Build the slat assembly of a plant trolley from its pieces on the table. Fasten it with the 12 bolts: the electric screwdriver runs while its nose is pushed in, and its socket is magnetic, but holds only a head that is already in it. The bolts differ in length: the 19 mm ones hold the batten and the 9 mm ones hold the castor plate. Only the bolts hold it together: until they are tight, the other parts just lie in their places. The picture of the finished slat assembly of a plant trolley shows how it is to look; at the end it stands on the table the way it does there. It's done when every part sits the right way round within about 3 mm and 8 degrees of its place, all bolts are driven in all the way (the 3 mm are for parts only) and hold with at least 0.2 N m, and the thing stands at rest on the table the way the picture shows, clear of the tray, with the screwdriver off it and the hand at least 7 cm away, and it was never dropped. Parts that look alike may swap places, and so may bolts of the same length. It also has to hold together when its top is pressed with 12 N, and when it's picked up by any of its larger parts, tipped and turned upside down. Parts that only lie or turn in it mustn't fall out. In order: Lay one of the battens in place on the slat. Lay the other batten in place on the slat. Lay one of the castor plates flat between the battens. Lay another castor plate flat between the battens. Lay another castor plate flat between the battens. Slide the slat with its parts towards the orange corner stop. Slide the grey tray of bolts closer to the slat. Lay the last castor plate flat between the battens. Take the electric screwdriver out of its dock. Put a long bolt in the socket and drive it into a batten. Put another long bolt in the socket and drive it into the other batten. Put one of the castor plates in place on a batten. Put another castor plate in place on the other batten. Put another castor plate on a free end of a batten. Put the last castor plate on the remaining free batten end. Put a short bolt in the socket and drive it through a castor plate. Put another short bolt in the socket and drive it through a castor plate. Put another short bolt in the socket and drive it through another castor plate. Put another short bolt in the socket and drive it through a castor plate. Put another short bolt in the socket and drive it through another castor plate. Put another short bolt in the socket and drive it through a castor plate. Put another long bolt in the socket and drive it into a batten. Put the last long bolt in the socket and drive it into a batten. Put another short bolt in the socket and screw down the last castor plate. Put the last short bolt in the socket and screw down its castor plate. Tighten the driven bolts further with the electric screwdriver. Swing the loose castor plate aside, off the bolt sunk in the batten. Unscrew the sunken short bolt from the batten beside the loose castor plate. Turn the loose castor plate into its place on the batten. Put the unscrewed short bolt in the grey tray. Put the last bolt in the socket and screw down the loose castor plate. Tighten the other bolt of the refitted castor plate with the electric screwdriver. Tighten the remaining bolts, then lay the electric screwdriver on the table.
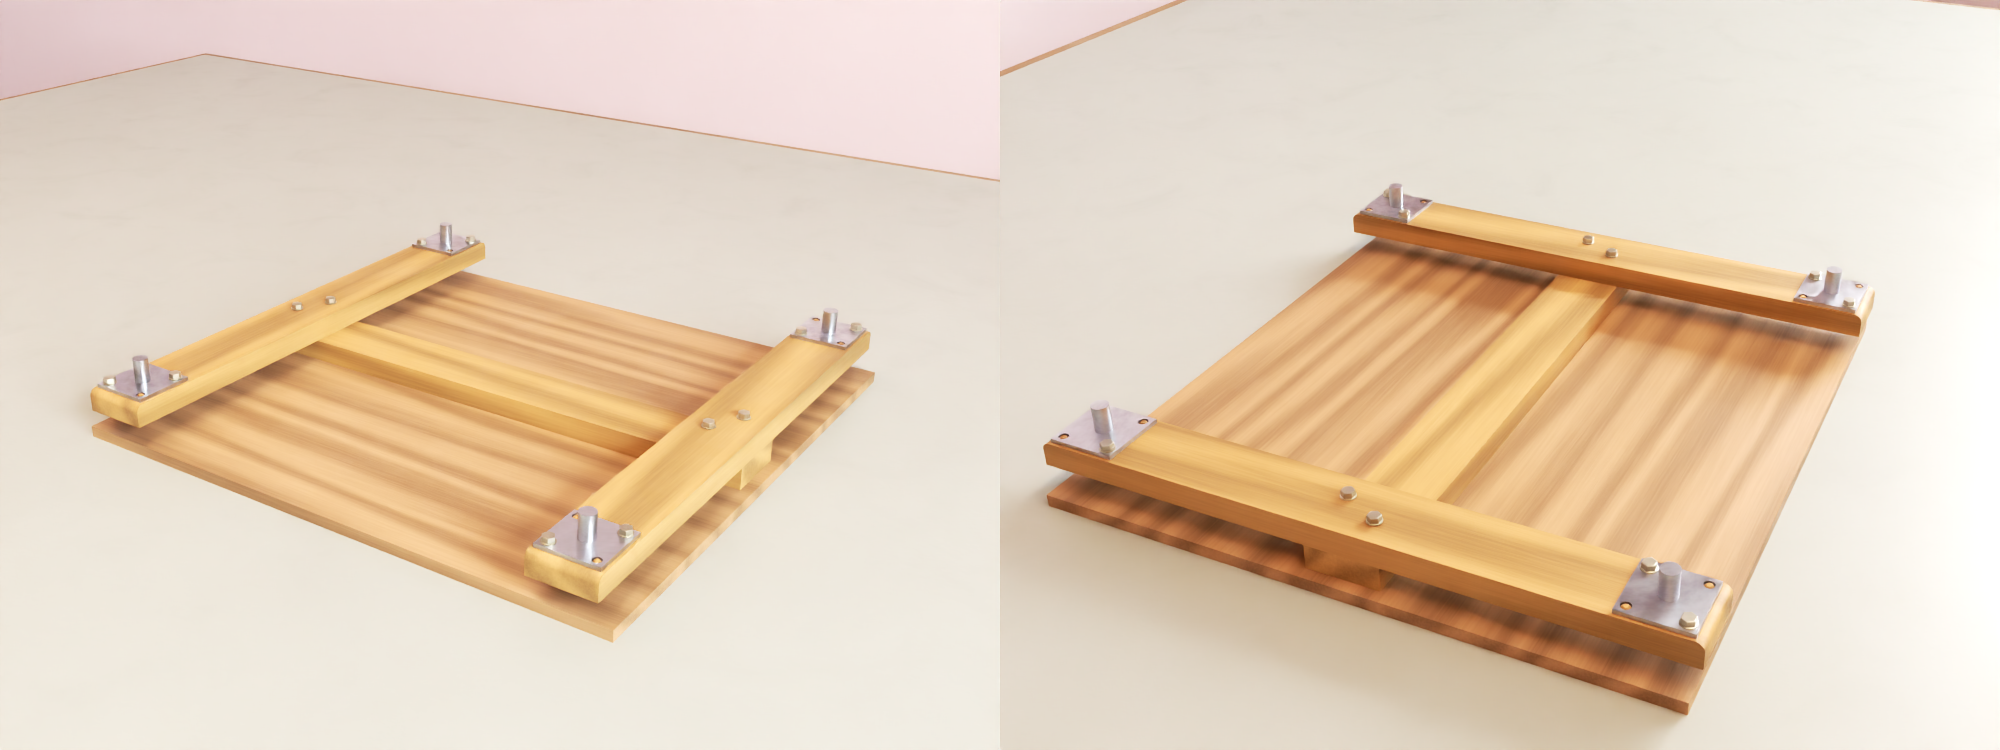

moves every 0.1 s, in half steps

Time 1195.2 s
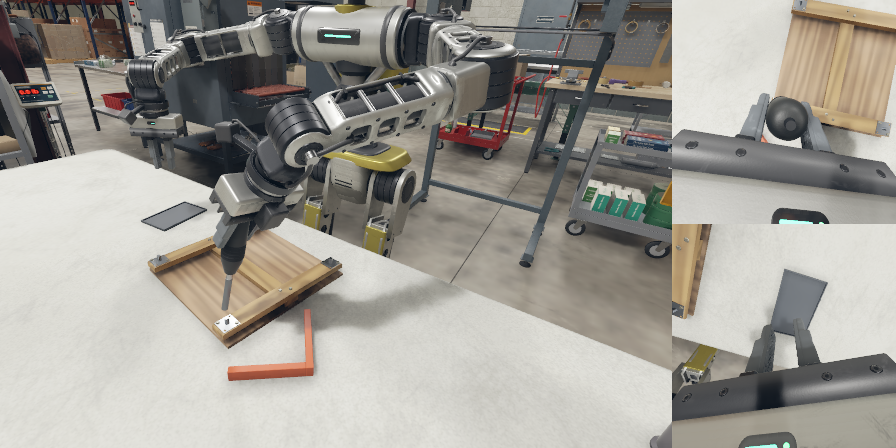C530 R397583462500600500400500501024e395519533 L463574364453584528568514572035e551514383

L488508497499518471500
L492506497500514477500
L494504499501510484500
L497502498499506490500
hold
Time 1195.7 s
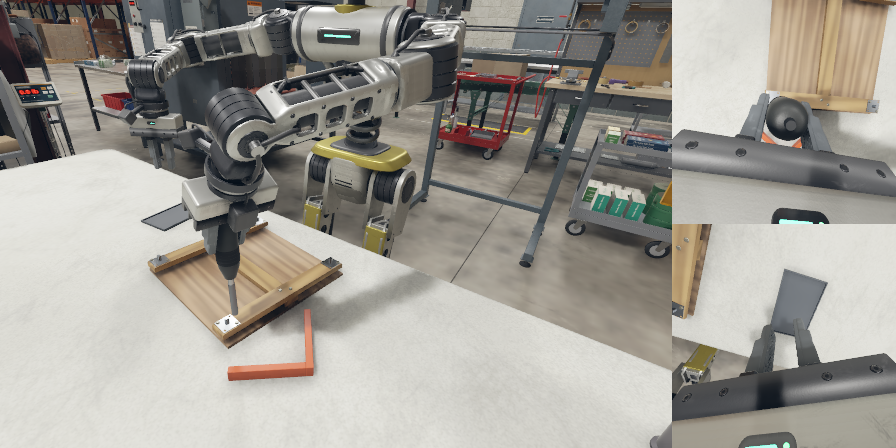C530 R397583462500600500400500501024e395519533 L461576363473591532577500564035e533513386

hold
hold
hold
hold
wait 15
L500504500
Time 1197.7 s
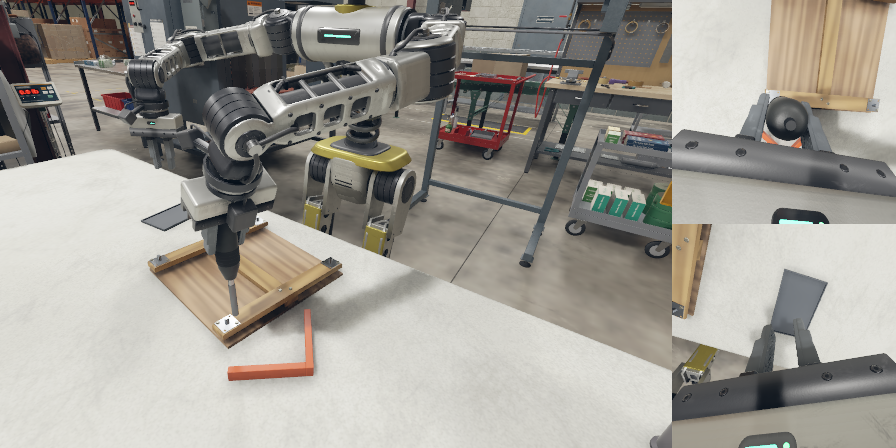C530 R397583462500600500400500501024e395519533 L460576363474591532577500563035e533513386

L499514502
L499518502
L499516502
L500510500
L500508500
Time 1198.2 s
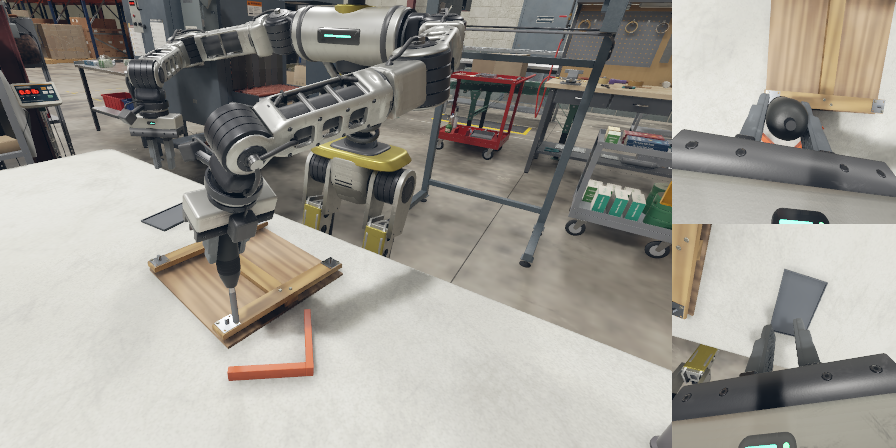C530 R397583462500600500400500501024e395519533 L460580363474591532577500563035e532516387

L499504502
L500502504
L502502501
L503502495
L504504498
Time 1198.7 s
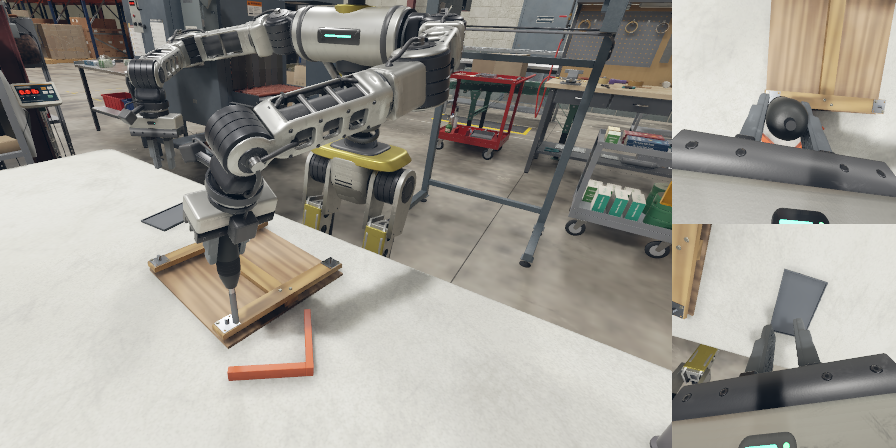C530 R397583462500600500400500501024e395519533 L460580363474591532577500563035e532516387

L503504502
hold
L500504500
hold
L502504501
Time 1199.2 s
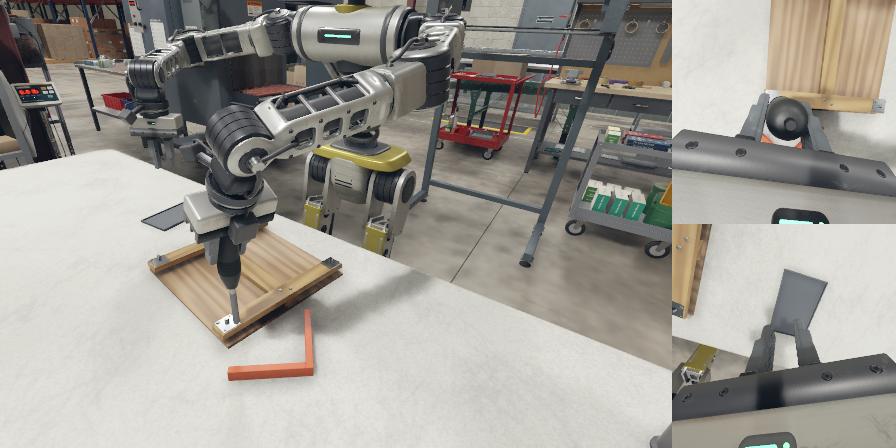C530 R397583462500600500400500501024e395519533 L461581363474591532577500563035e532516387

hold
L502504501
L500508500
L500512500
L500516500
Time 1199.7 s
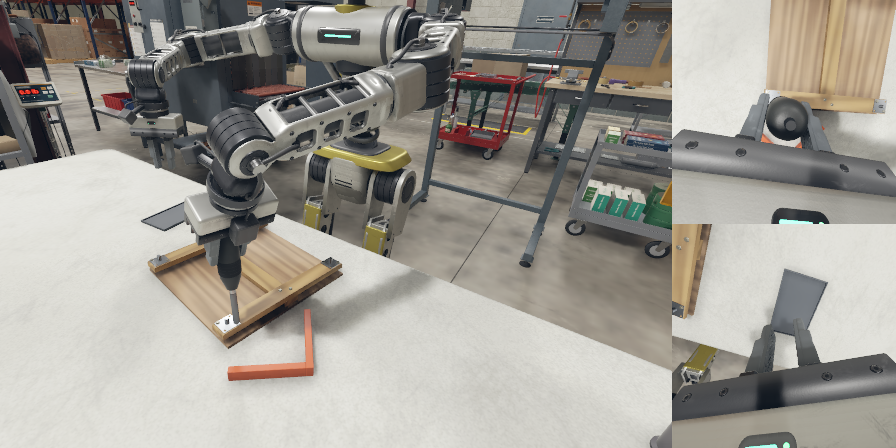C530 R397583462500600500400500501024e395519533 L461581363474591532577500563035e532516387

L500518500
hold
L502512501
hold
hold
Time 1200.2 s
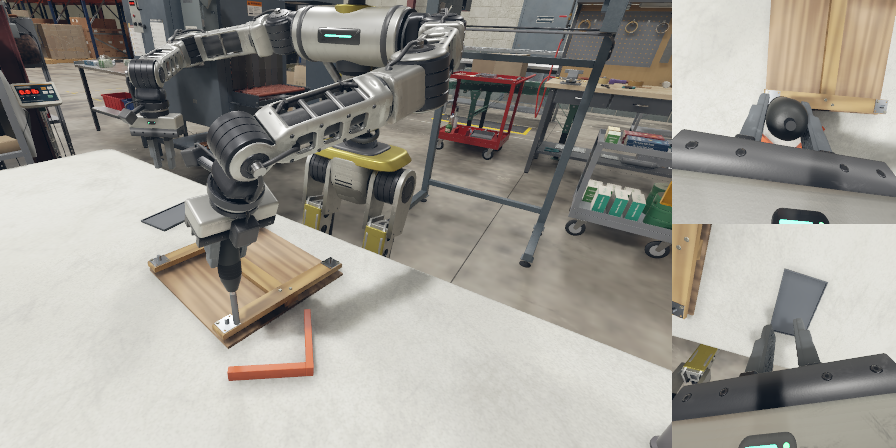C530 R397583462500600500400500501024e395519533 L461582363474591532577500563035e532517387

hold
hold
hold
hold
hold
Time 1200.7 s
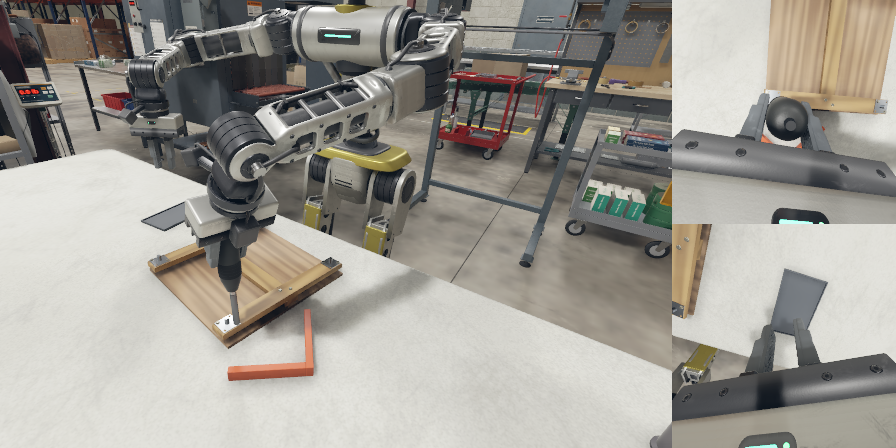C530 R397583462500600500400500501024e395519533 L461582363474591532577500563035e532517387

hold
hold
hold
hold
hold
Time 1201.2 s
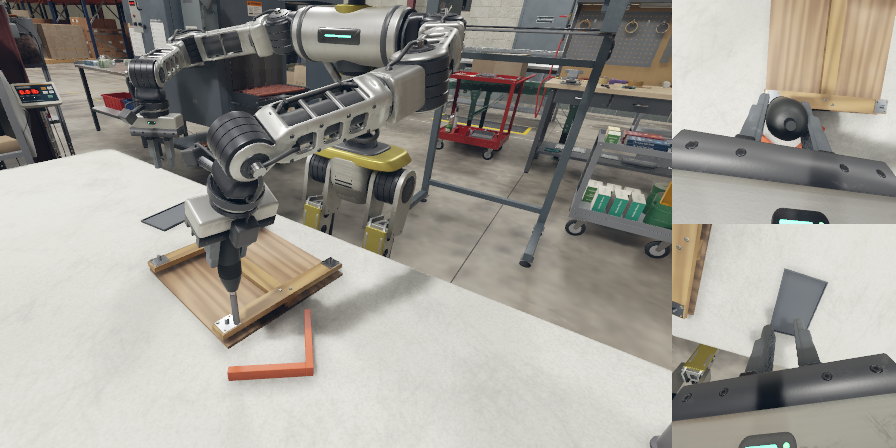C530 R397583462500600500400500501024e395519533 L461582363474591532577500563035e532517387

hold
hold
hold
hold
hold
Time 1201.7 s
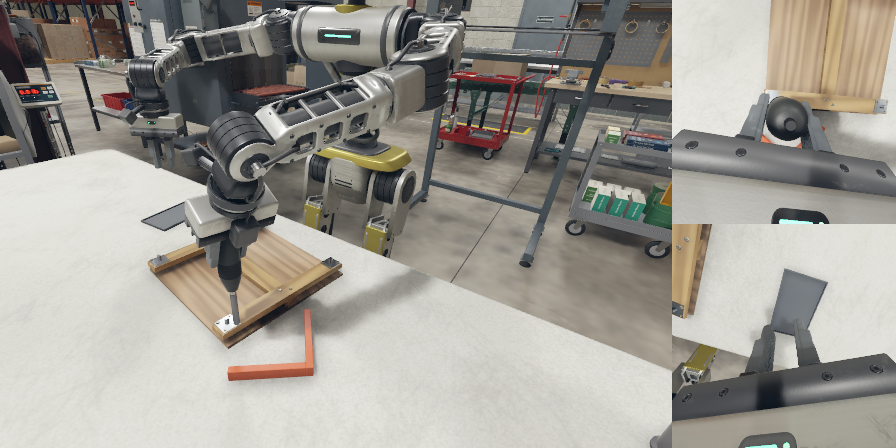C530 R397583462500600500400500501024e395519533 L461582363474591532577500563035e532517387

hold
hold
hold
hold
hold
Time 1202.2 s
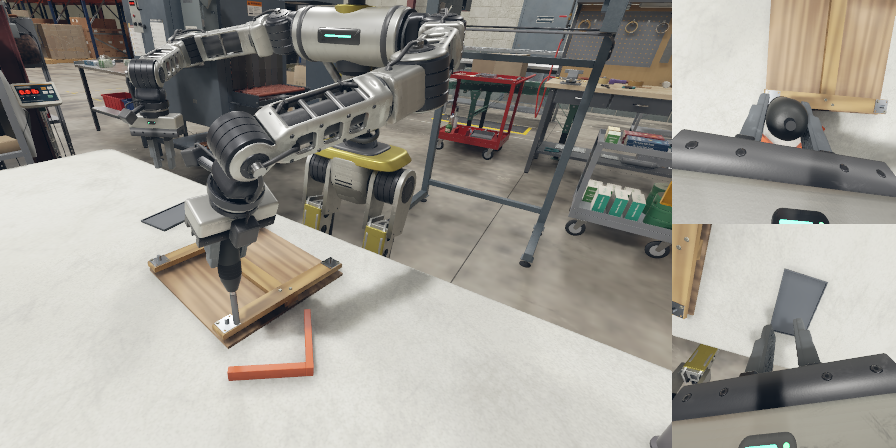C530 R397583462500600500400500501024e395519533 L461582363474591532577500563035e532517387

hold
hold
hold
hold
hold
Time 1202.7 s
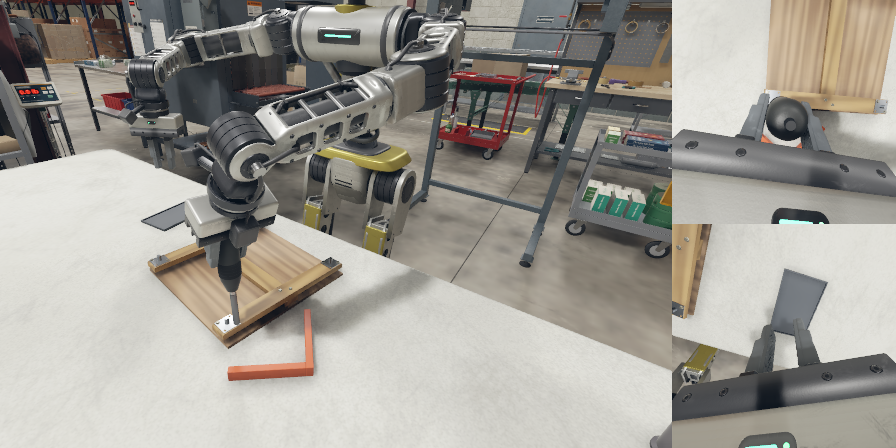C530 R397583462500600500400500501024e395519533 L461582363474591532577500563035e532517387

hold
hold
hold
hold
hold
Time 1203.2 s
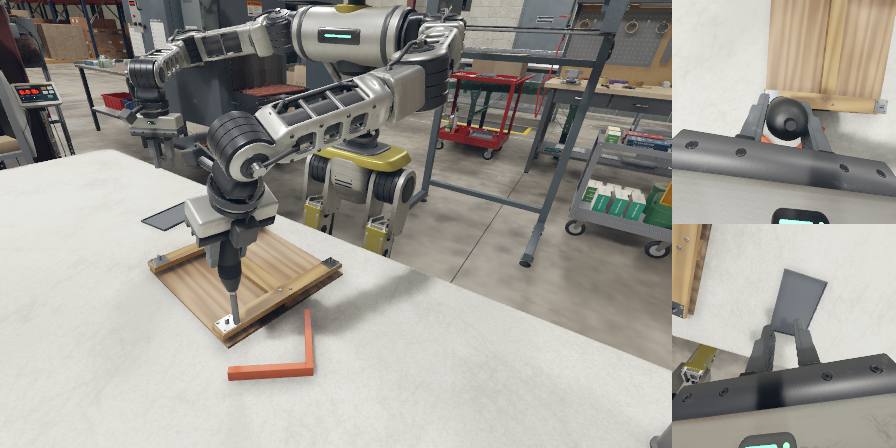C530 R397583462500600500400500501024e395519533 L461582363474591532577500563035e532517387

hold
hold
hold
hold
hold
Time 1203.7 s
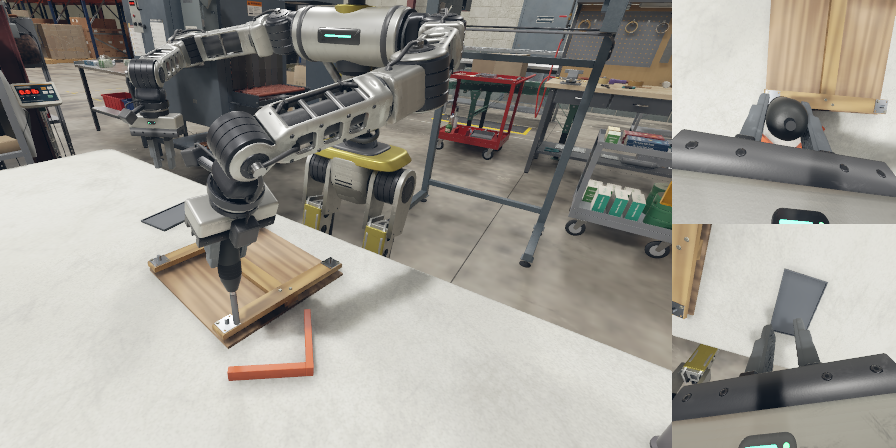C530 R397583462500600500400500501024e395519533 L461582363474591532577500563035e532517387

hold
hold
hold
hold
hold
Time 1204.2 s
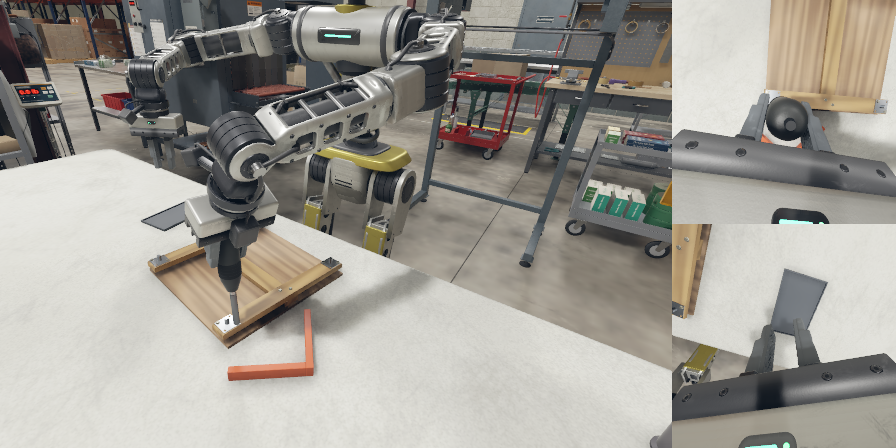C530 R397583462500600500400500501024e395519533 L461582363474591532577500563035e532517387

hold
hold
hold
hold
hold
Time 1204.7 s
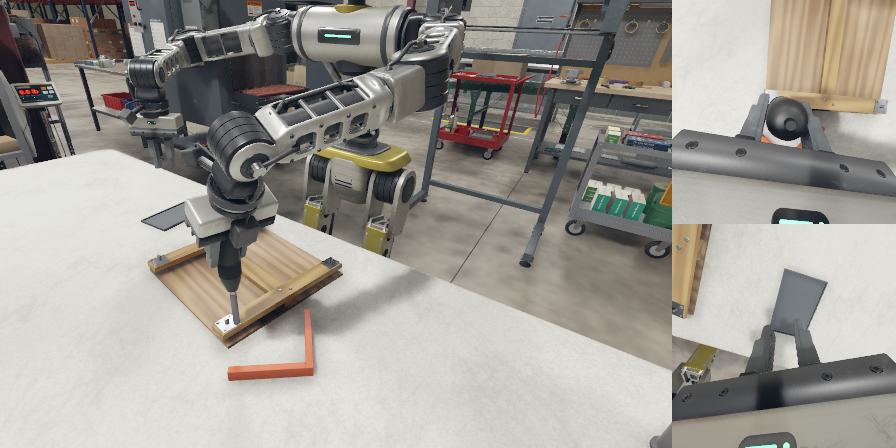C530 R397583462500600500400500501024e395519533 L461582363474591532577500563035e532517387

hold
hold
hold
hold
hold
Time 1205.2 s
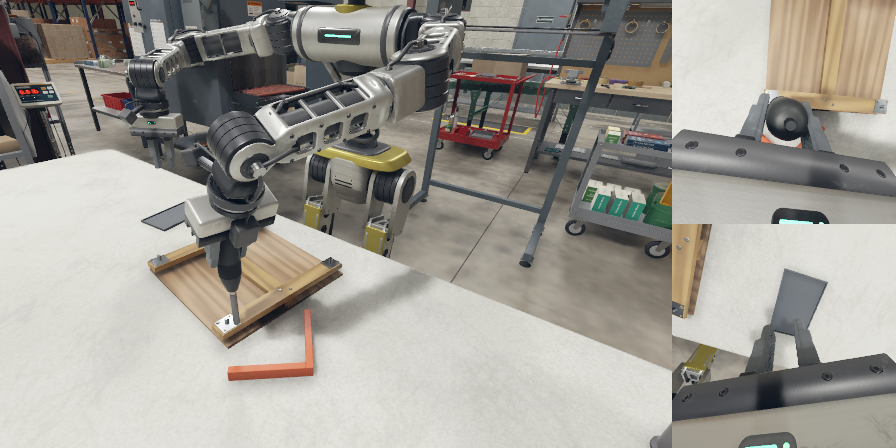C530 R397583462500600500400500501024e395519533 L461582363474591532577500563035e532517387

hold
hold
hold
hold
hold
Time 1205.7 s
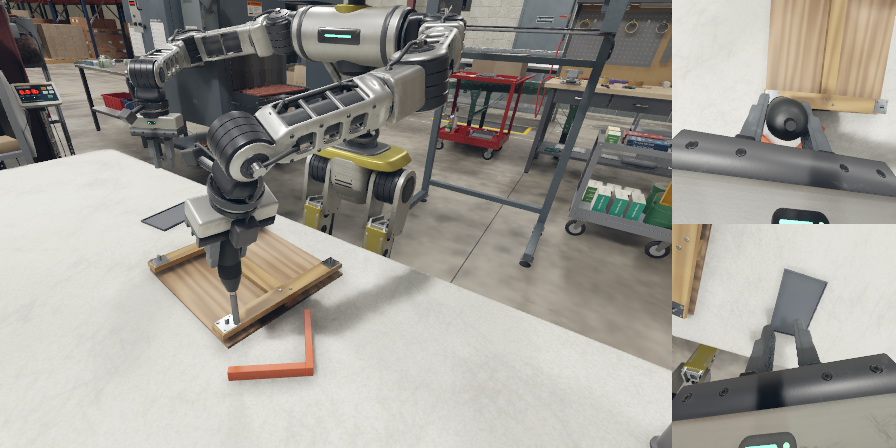C530 R397583462500600500400500501024e395519533 L461582363474591532577500563035e532517387

hold
hold
hold
L502504501
L503498499500500500500
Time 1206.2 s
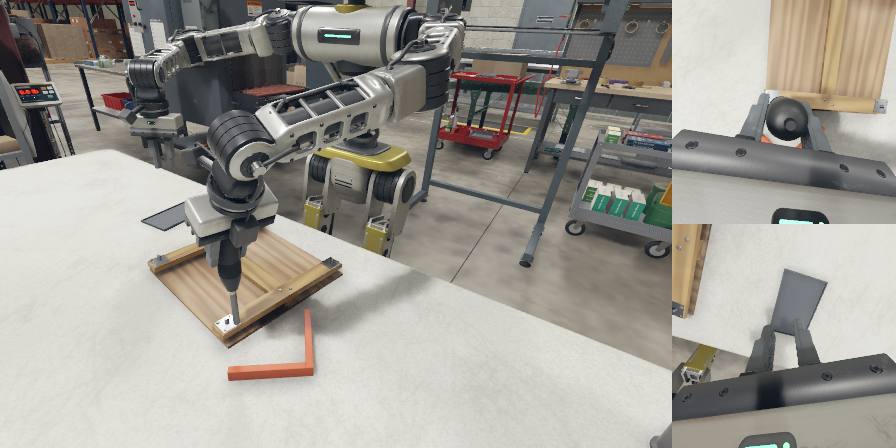C530 R397583462500600500400500501024e395519533 L461581363474591532577500563035e532517387

L513496498502500508500e531494488
L523500498503500518500
L535502496504500528500
L542504497502502534500
L544506497504502535500
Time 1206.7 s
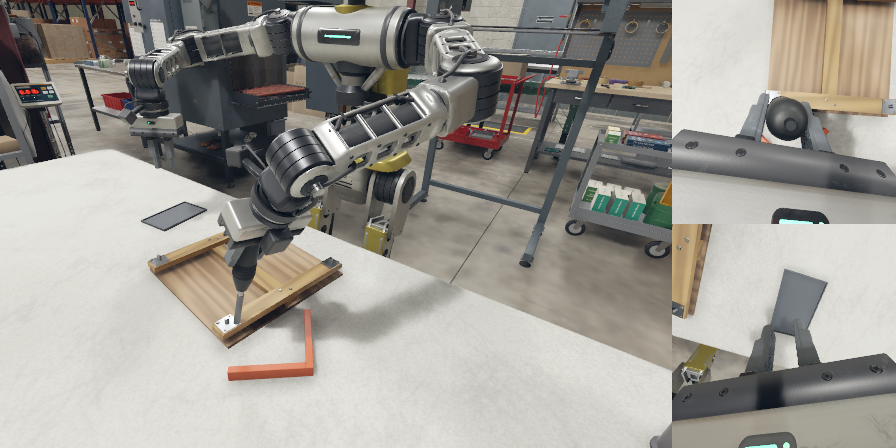C530 R397583462500600500400500501024e395519533 L468581362453582534576517563035e549519383

L540508496503500533500
L530504497501500524500
L517500499502500513500
L507490500
L502482501
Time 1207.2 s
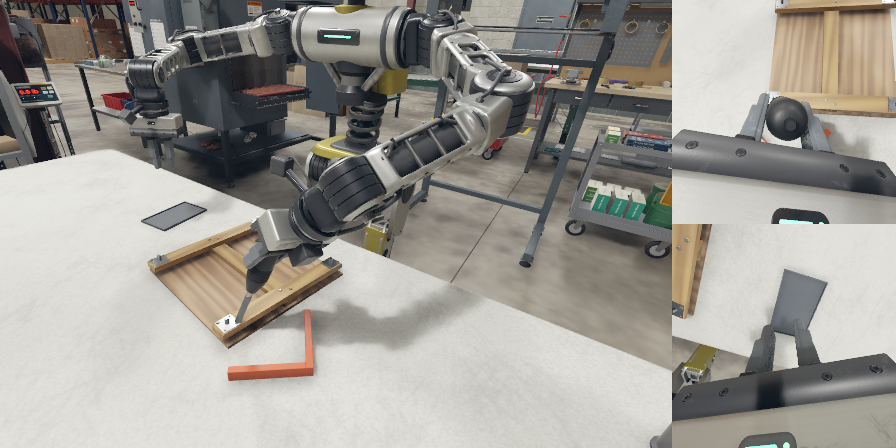C530 R396583462500600500400500501024e395519534 L474581362442573536572527564035e562524384

L499468502
L496460502e510476495
L485458509500494500500
L470466522502490497500
L447476533503484492500
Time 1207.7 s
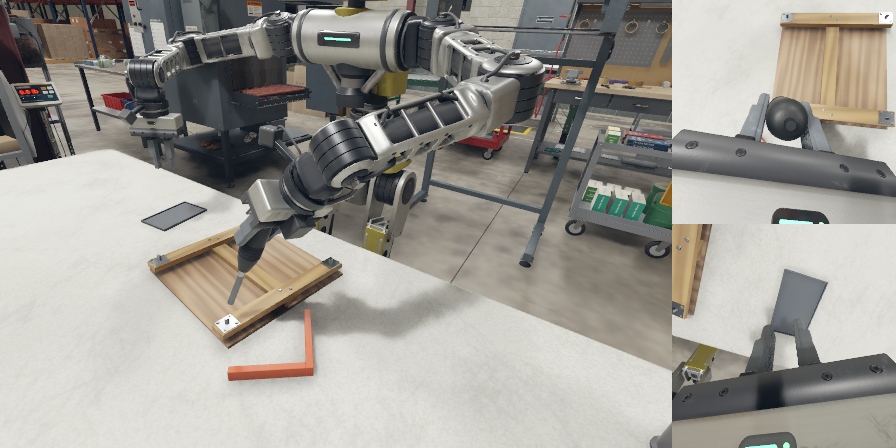C530 R397583462500600500400500501024e395520534 L470573365441574533569525568035e563519383

L429488543505480489500
L418496553505476489500e448478496
L415498553503474488500
L416496552503472488500
L416496552506472487500
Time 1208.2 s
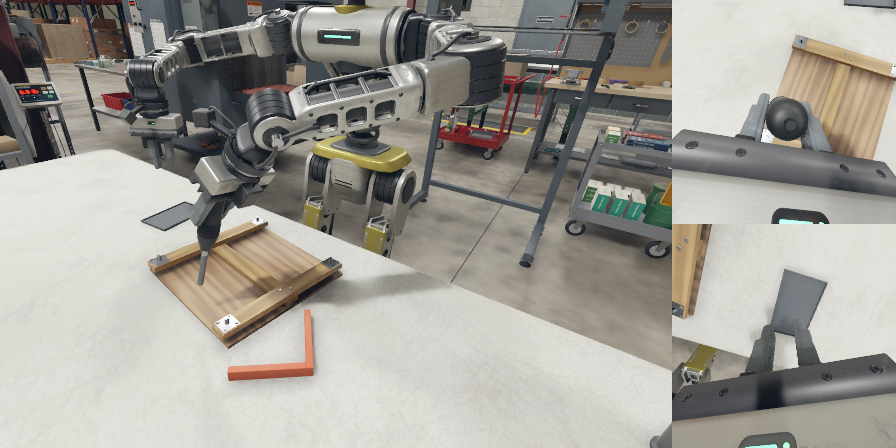C530 R397583462500600500400500501024e395519533 L448572378444580522554515583035e549513382

L416494552506472487500e417470512
L418496553504474486500
L419498551503474488500
L419500551503472488500
L416498552506472487500e401480547
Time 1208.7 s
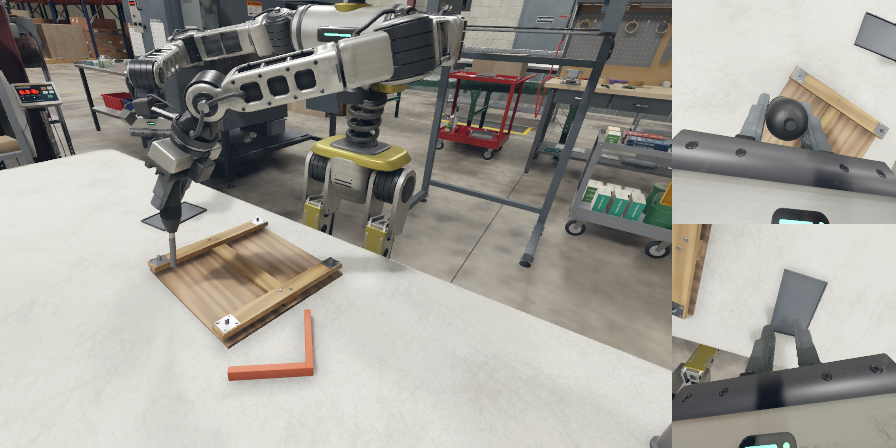C530 R397583462500600500400500501024e395518533 L426572392450586512534506594035e526507389

L413498554506472487500
L415502553503474488500
L421506548503476488500
L439508538504480490500
L456510529501484494500
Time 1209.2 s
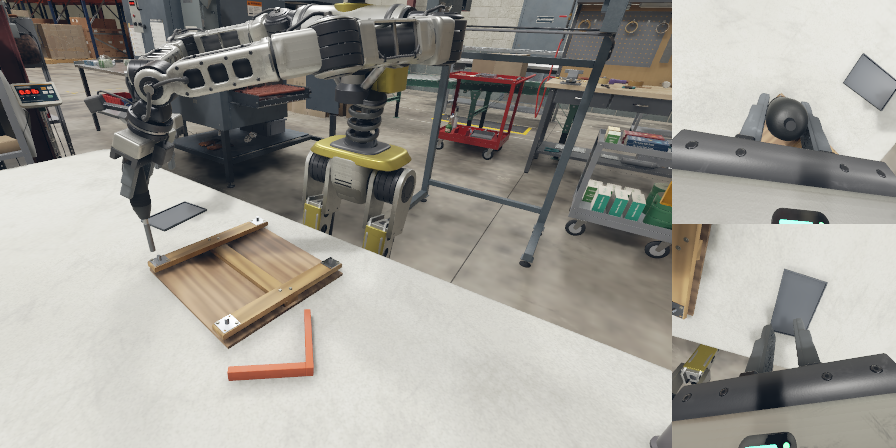C530 R396583462500600500400500501024e395518533 L406574405458591506513500599035e501509408

L476512516
L491512506
L500506500500500500500
hold
hold
hold
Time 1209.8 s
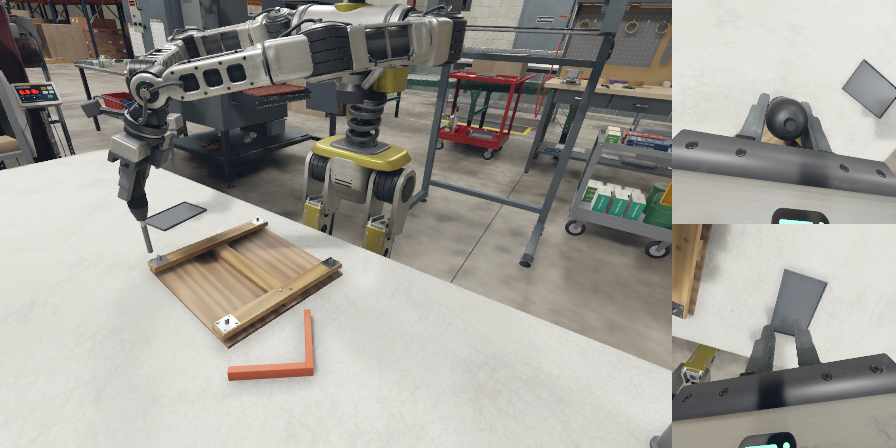C530 R397583462500600500400500501024e395518533 L404576407459591505511500599035e497511413

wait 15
L500500500
L500508500
L499516502500498500500
L499518502
L502514501500500500500
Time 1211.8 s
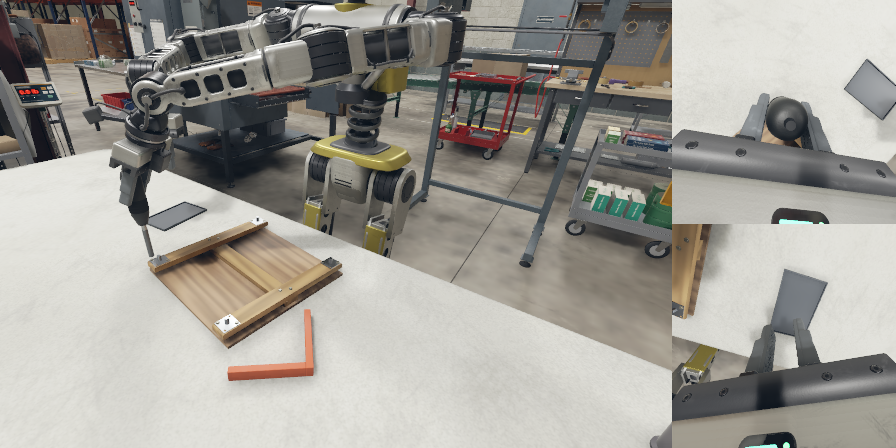C530 R397583462500600500400500501024e395518533 L404579407459591504510500600035e496513415

L500508500
L500506500
L496502502
hold
L503502499
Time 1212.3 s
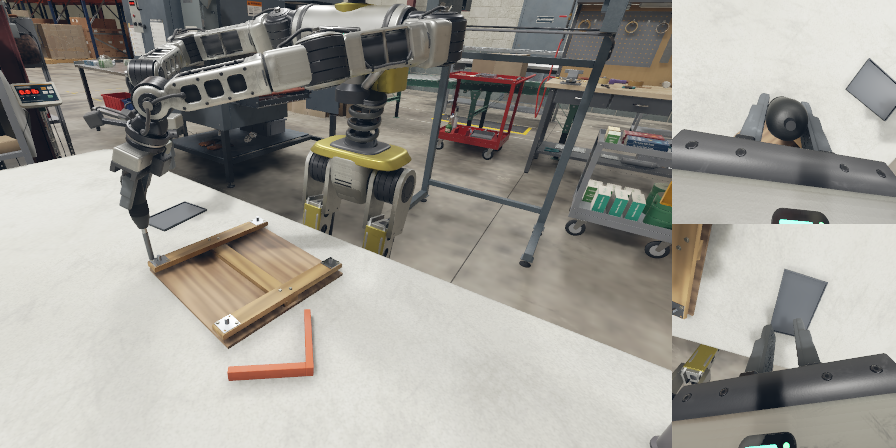C530 R397583462500600500400500501024e395518533 L403580407459591504510500599035e495514416

hold
L503502499
L498502503
L499502502
L500502500
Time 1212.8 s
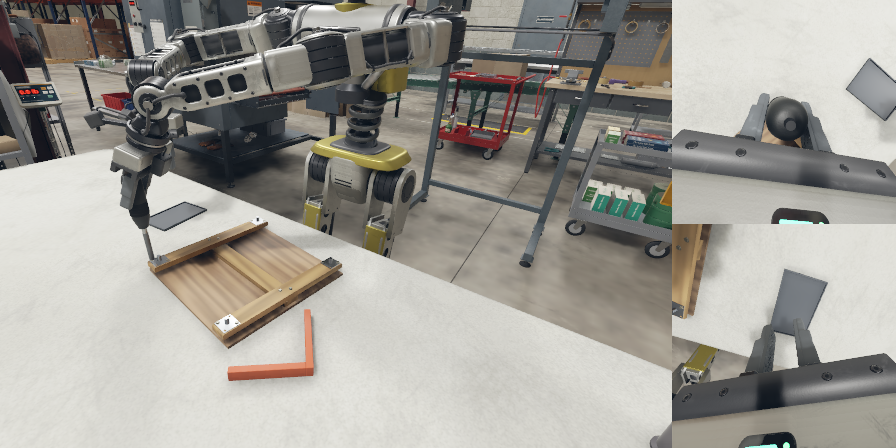C530 R397583462500600500400500501024e395518533 L404580407459591504510500599035e496514415

L501504498
L503504499
L502504501
L500504500
L500510500
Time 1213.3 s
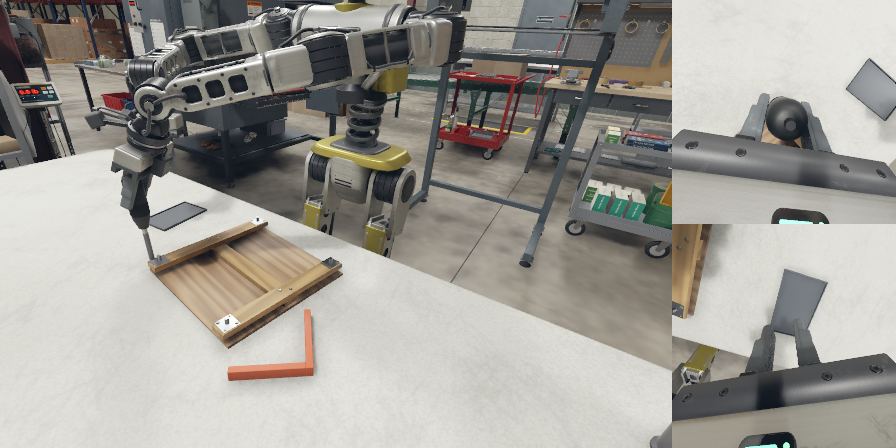C530 R397583462500600500400500501024e395518533 L404580407459591504510500599035e496514415

L500514500
L500516500
L499516502
hold
hold
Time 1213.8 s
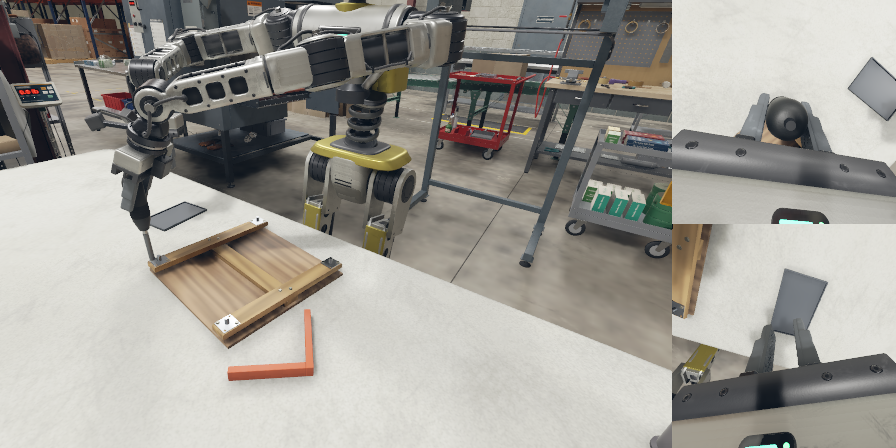C530 R397582462500600500400500501024e395518533 L404581406458591503510501599035e495515416

hold
hold
hold
hold
hold
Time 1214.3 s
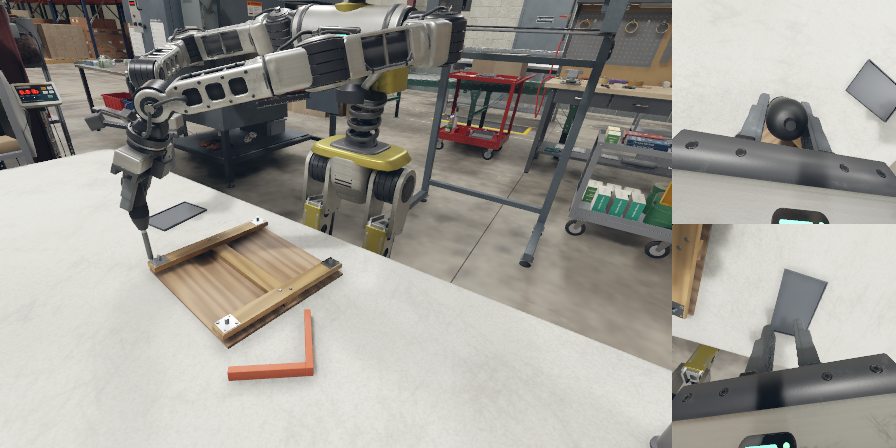C530 R397583462500600500400500501024e395518533 L404581407459591505510499599035e495515416

hold
hold
hold
hold
hold
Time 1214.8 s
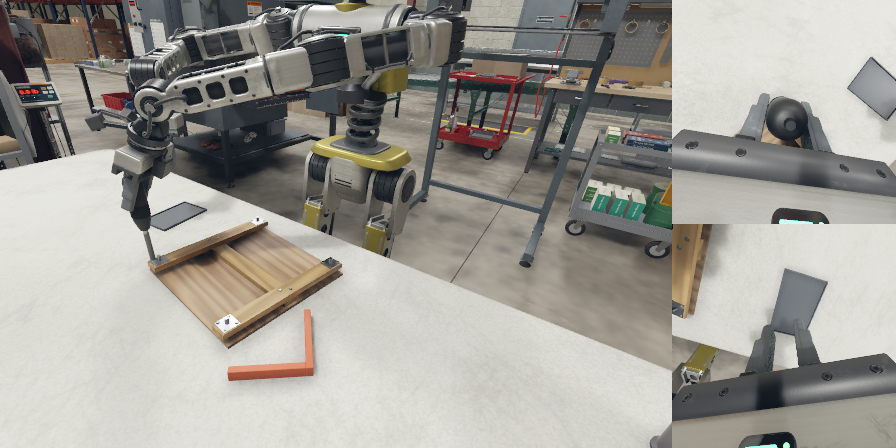C530 R397582462500600500400500501024e395518533 L404581407459591504510500599035e495515416

hold
hold
hold
hold
hold
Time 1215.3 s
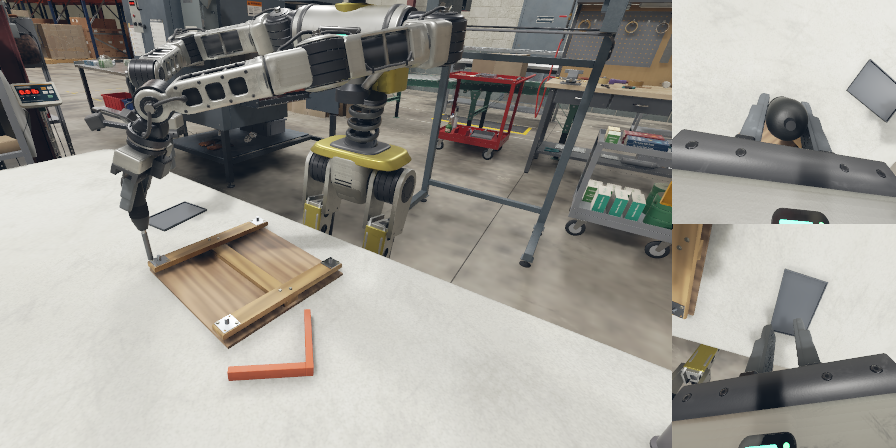C530 R397583462500600500400500501024e395518533 L403581407459591505510499599035e495515416

hold
hold
hold
hold
hold
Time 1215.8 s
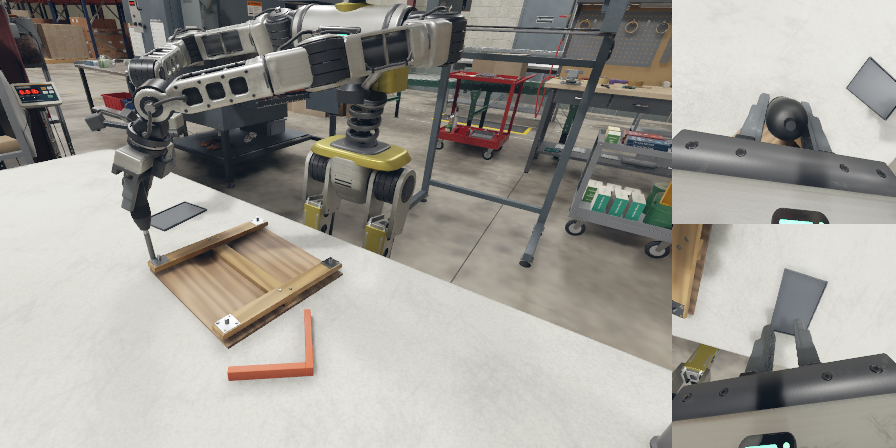C530 R397582462500600500400500501024e395518533 L404581406459591504510500599035e495515416

hold
hold
hold
hold
hold
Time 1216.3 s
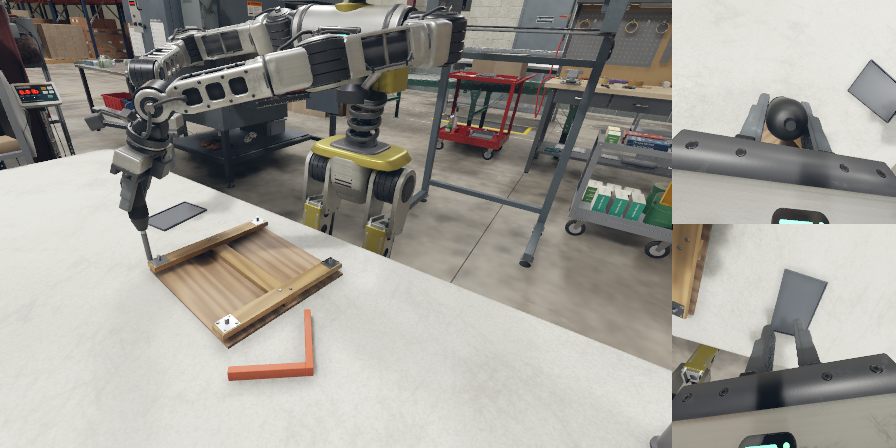C530 R397583462500600500400500501024e395518533 L403581407458591504510500599035e495515416

hold
hold
hold
hold
hold
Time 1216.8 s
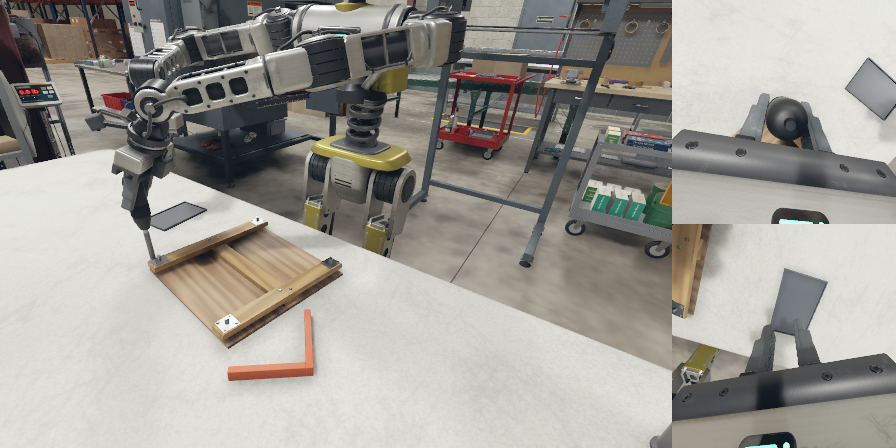C530 R397582462500600500400500501024e395518533 L404581407459591504510500599035e495515416

hold
hold
hold
hold
hold
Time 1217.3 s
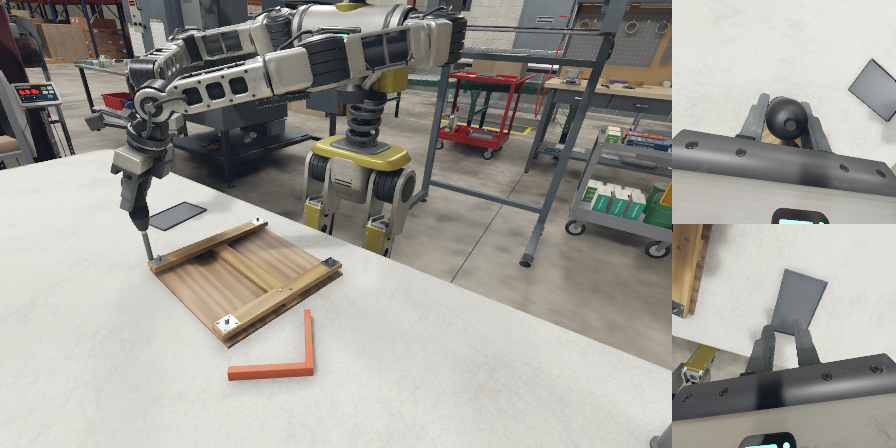C530 R397583462500600500400500501024e395518533 L403581407458591504510500599035e495515416

hold
hold
hold
hold
hold
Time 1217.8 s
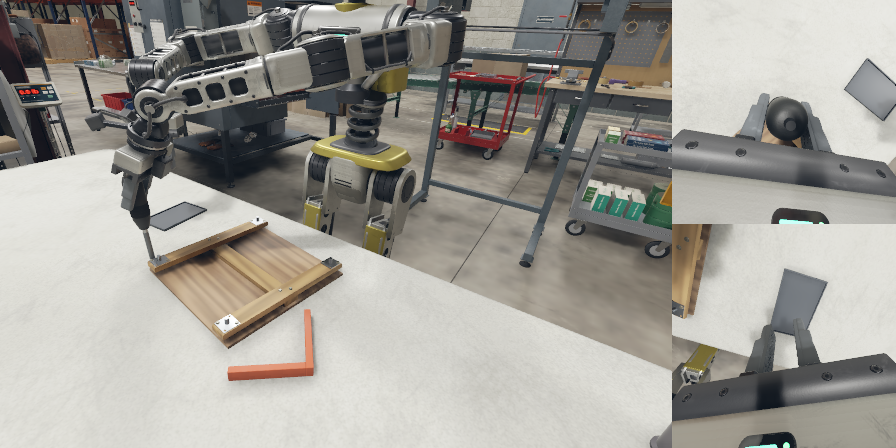C530 R397583462500600500400500501024e395518533 L404581407458591506511499599035e495515416

hold
hold
hold
hold
hold
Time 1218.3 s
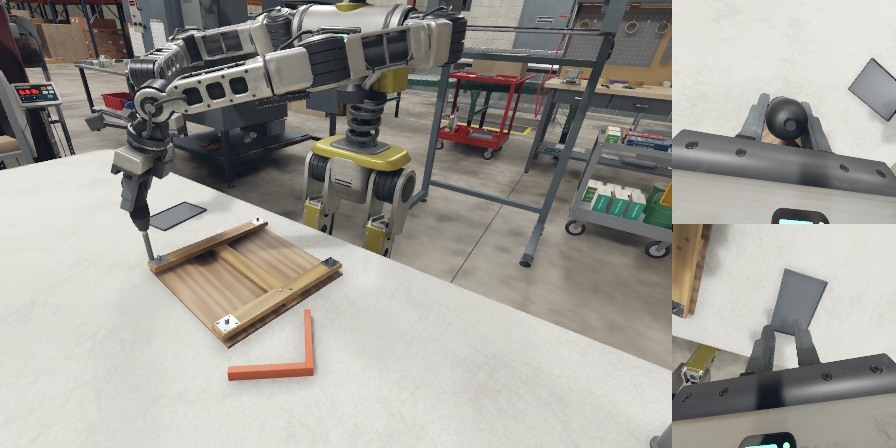C530 R397582462500600500400500501024e395518533 L404581406458591504510500599035e495515416

hold
hold
hold
hold
hold
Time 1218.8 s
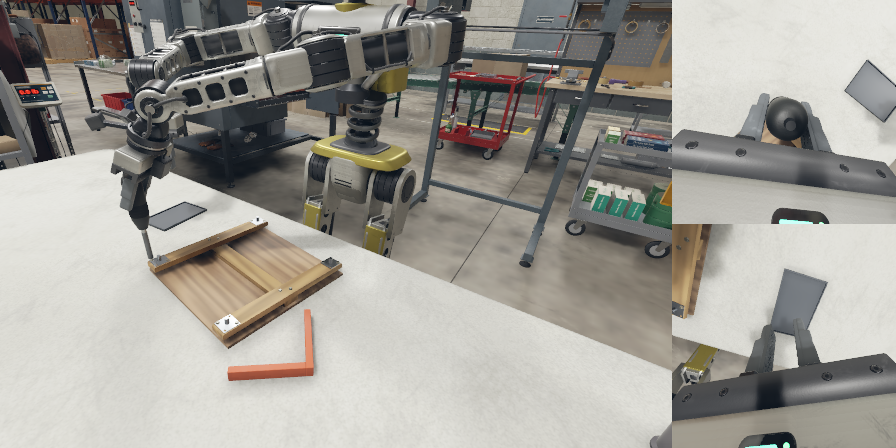C530 R397582462500600500400500501024e395518533 L404581407459591505510499599035e495515416

hold
hold
hold
L500512496
L497508505
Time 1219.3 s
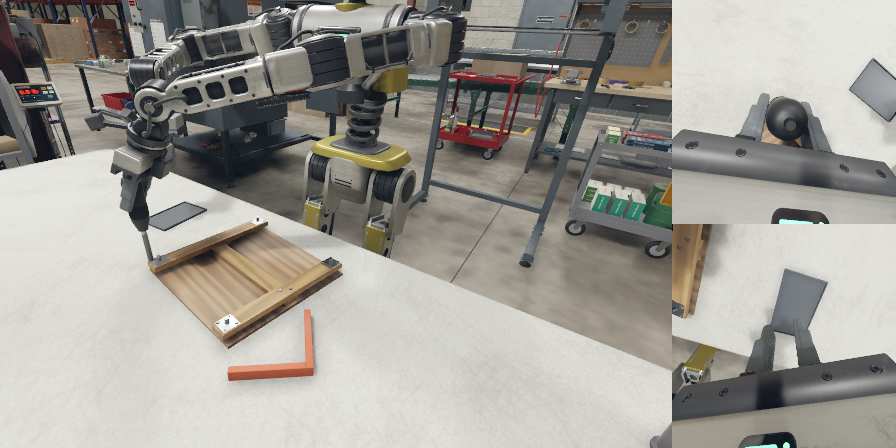C530 R397583462500600500400500501024e395518533 L403581406458591503510501599035e496515416

L504502505
L504498498
L497498498
hold
L501500503
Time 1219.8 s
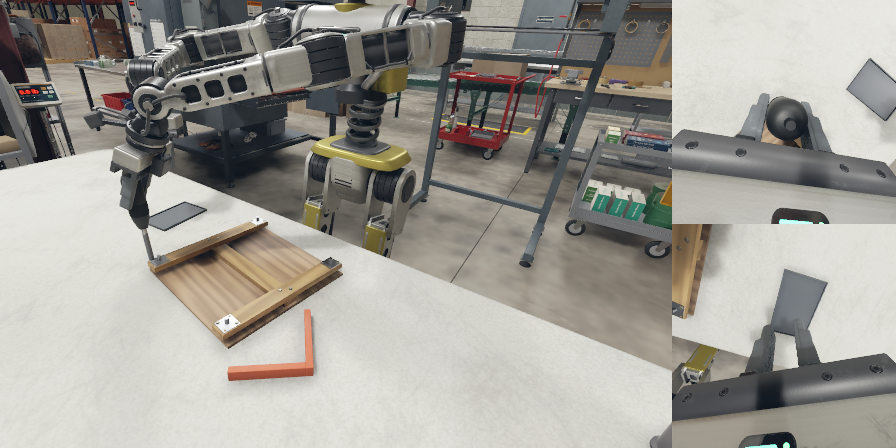C530 R397583462500600500400500501024e395518533 L404580407459591504510500599035e496514415

hold
hold
hold
hold
hold
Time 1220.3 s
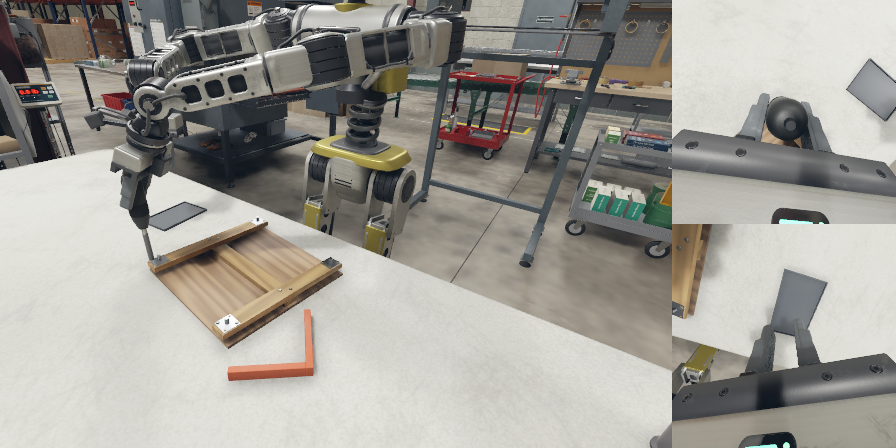C530 R397583462500600500400500501024e395518533 L404580407459591504510500599035e496514415

hold
hold
hold
hold
hold
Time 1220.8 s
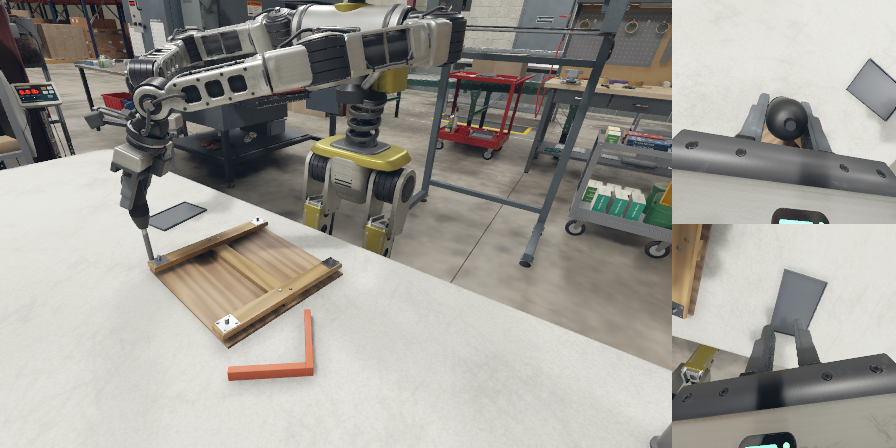C530 R397583462500600500400500501024e395518533 L404580407459591504510500599035e496514415

hold
hold
hold
hold
hold
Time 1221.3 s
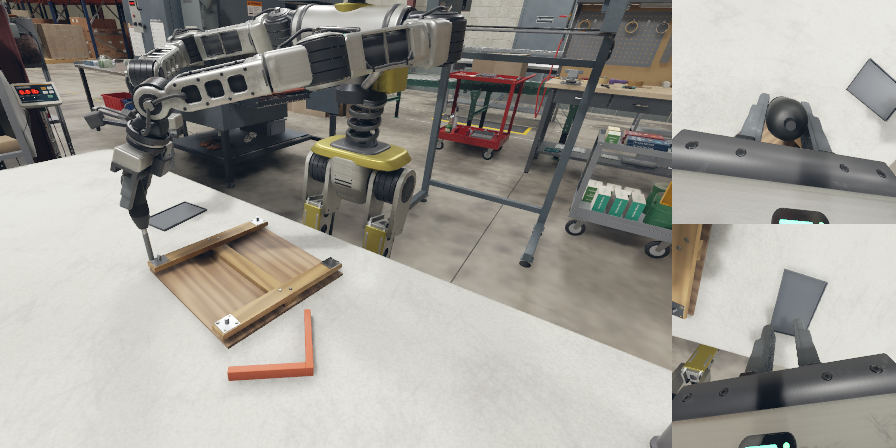C530 R397583462500600500400500501024e395518533 L404580407459591504510500599035e496514415

hold
hold
hold
hold
hold
